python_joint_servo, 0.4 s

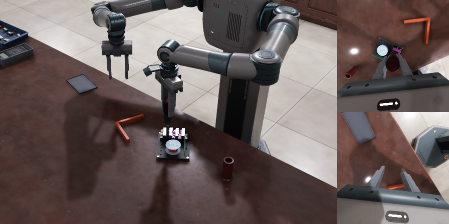R joints 61 53 -54 122 -99 108 18, 504 -301 139, 0 0 -100, -70 72 0, 60. L joints 93 23 -93 99 -87 88 55, 594 57 170, 0 0 -100, -36 -93 0, 37. Torso joints 663. Base. Camera 1709 943 1217, -63 -50 -60, -63 77 2
right.servo_j([1.058, 0.931, -0.949, 2.130, -1.732, 1.890, 0.306])
right.gripper.move(0.060)
left.servo_j([1.627, 0.400, -1.617, 1.727, -1.523, 1.543, 0.962])
left.gripper.move(0.037)
torso.move(0.663)
base.move(0.000, 0.000, 0.000)

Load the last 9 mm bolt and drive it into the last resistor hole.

right.servo_j([1.058, 0.930, -0.949, 2.129, -1.731, 1.890, 0.305])
left.servo_j([1.619, 0.403, -1.618, 1.727, -1.528, 1.533, 0.959])
left.gripper.move(0.028)
